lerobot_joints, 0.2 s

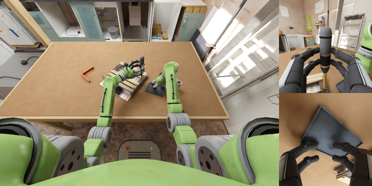R joints -1 0 50 62 53 -126 -58, 577 -153 774, 19 14 -97, -28 95 9, 34, tips 18 -25 131, 18 25 131, -18 25 131, -18 -25 131. L joints -3 -13 50 68 93 -57 33, 636 -13 949, 64 -77 1, -77 -64 -1, 23, tips 18 19 146, 18 -20 146, -18 -20 146, -18 19 145. Torso joints 599. Base. Head 0 58. Camera 103 0 1431, 53 0 -85, 0 -100 0
{"right_j1.pos": -1.2, "right_j2.pos": -0.2, "right_j3.pos": 50.4, "right_j4.pos": 62.2, "right_j5.pos": 52.6, "right_j6.pos": -126.0, "right_j7.pos": -58.0, "right_grip.pos": 27, "right_thumb_x.pos": 18.4, "right_thumb_y.pos": -25.2, "right_thumb_z.pos": 130.7, "right_index_x.pos": 18.4, "right_index_y.pos": 25.1, "right_index_z.pos": 131.0, "right_middle_x.pos": -18.4, "right_middle_y.pos": 24.7, "right_middle_z.pos": 130.7, "right_ring_x.pos": -18.4, "right_ring_y.pos": -24.7, "right_ring_z.pos": 130.7, "left_j1.pos": -2.6, "left_j2.pos": -13.4, "left_j3.pos": 49.8, "left_j4.pos": 67.9, "left_j5.pos": 93.0, "left_j6.pos": -57.0, "left_j7.pos": 33.3, "left_grip.pos": 18, "left_thumb_x.pos": 18.1, "left_thumb_y.pos": 19.0, "left_thumb_z.pos": 145.7, "left_index_x.pos": 18.4, "left_index_y.pos": -20.1, "left_index_z.pos": 145.8, "left_middle_x.pos": -18.4, "left_middle_y.pos": -19.9, "left_middle_z.pos": 145.8, "left_ring_x.pos": -18.4, "left_ring_y.pos": 19.3, "left_ring_z.pos": 145.1, "t1.pos": 599.0, "forward.pos": 0.0, "left.pos": 0.0, "turn_left.pos": 0.0, "pan.pos": 0.0, "tilt.pos": 57.9}

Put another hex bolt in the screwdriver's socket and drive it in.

{"right_j1.pos": -1.2, "right_j2.pos": -0.4, "right_j3.pos": 51.7, "right_j4.pos": 61.9, "right_j5.pos": 53.7, "right_j6.pos": -127.5, "right_j7.pos": -56.9, "right_grip.pos": 27, "right_thumb_x.pos": 18.4, "right_thumb_y.pos": -24.7, "right_thumb_z.pos": 131.1, "right_index_x.pos": 18.4, "right_index_y.pos": 25.2, "right_index_z.pos": 131.0, "right_middle_x.pos": -18.4, "right_middle_y.pos": 25.0, "right_middle_z.pos": 130.9, "right_ring_x.pos": -18.4, "right_ring_y.pos": -25.1, "right_ring_z.pos": 131.0, "left_j1.pos": -2.6, "left_j2.pos": -13.4, "left_j3.pos": 49.9, "left_j4.pos": 67.9, "left_j5.pos": 93.0, "left_j6.pos": -57.0, "left_j7.pos": 33.3, "left_grip.pos": 7, "left_thumb_x.pos": 17.7, "left_thumb_y.pos": -12.0, "left_thumb_z.pos": 129.6, "left_index_x.pos": 19.4, "left_index_y.pos": 23.9, "left_index_z.pos": 118.8, "left_middle_x.pos": -17.4, "left_middle_y.pos": 24.2, "left_middle_z.pos": 118.8, "left_ring_x.pos": -17.4, "left_ring_y.pos": -21.6, "left_ring_z.pos": 121.1, "t1.pos": 599.1, "forward.pos": 0.0, "left.pos": 0.1, "turn_left.pos": 0.0, "pan.pos": 0.0, "tilt.pos": 57.9}
